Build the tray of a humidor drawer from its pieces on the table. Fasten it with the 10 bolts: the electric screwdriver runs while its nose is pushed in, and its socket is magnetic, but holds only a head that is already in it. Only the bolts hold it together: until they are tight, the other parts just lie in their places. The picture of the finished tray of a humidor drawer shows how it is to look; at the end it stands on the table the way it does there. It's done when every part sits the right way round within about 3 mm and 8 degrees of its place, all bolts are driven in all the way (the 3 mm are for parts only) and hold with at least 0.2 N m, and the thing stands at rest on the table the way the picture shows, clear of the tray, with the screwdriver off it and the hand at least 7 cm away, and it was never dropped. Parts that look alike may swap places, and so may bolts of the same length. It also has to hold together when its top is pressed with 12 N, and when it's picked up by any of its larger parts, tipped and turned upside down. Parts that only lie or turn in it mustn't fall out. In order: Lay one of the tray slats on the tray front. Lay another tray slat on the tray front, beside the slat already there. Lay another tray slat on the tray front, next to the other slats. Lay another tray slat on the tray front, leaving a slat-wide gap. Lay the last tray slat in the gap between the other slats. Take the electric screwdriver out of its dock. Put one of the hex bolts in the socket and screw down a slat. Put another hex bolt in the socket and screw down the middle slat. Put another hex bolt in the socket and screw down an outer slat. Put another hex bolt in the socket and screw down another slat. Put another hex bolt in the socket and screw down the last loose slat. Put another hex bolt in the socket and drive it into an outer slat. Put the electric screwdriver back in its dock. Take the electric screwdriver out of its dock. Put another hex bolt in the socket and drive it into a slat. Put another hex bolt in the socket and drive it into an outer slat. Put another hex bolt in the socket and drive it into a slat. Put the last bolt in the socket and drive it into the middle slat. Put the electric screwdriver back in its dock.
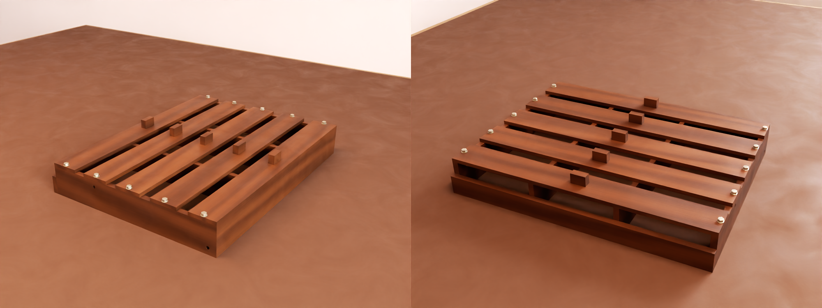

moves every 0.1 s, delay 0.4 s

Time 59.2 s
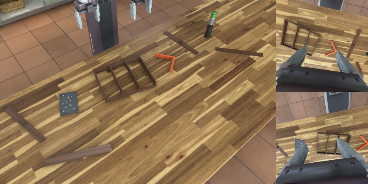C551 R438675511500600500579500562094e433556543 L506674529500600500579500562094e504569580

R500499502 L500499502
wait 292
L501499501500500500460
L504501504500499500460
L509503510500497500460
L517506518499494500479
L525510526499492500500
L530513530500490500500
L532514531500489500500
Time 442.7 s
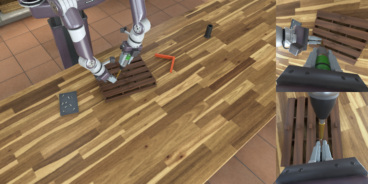C551 R470735466546585526551499414008e426620466 L485705469464593499582532548033e487592502

R498505500 L534498517500500490500
R499503500 L534498516500499490500
R499501500 L533499514500499490500
L532499514500500490500
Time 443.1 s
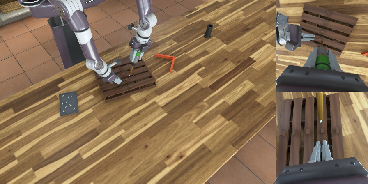C551 R475740468545585527551501414008e429626469 L499704475477597500585520550033e491589506

L528501513500500491500
L521504509500499494500
L513506506500499496500
L505506503
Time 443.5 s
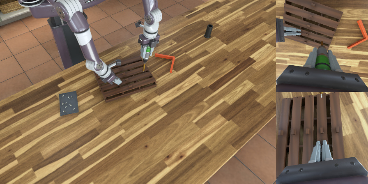C551 R475741468545585527551500414008e429628469 L512704481490599500586509550033e496587510

L501504501
hold
hold
hold
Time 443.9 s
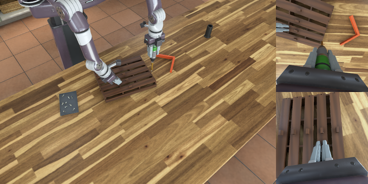C551 R475741468545585527551500414008e429628469 L522706486499600500586501551033e499588513

hold
hold
hold
hold
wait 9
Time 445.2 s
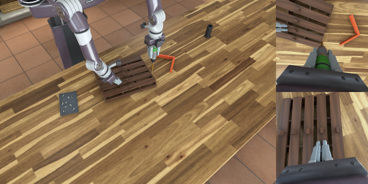C551 R475741468545585527551500414008e429628469 L522707486500600500586500551033e499590512

hold
hold
hold
hold
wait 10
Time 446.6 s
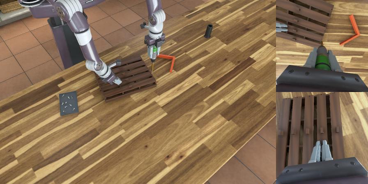C551 R475741468545585527551500414008e429628469 L522707486500600500586500551033e499589512

hold
hold
hold
hold
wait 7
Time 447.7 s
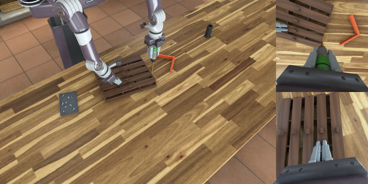C551 R475741468545585527551500414008e429628469 L522707486500600500586500551033e499589512

hold
hold
hold
hold
hold
